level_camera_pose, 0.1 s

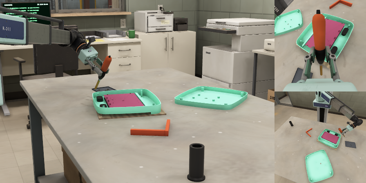R -162 332 1797, 64 61 -48, -68 14 -72, 30. Base. Camera 473, 0 23 97, 100 1 0
R459583699564561452432514428030 B500500500

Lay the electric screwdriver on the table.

R446590697545581462423514438001
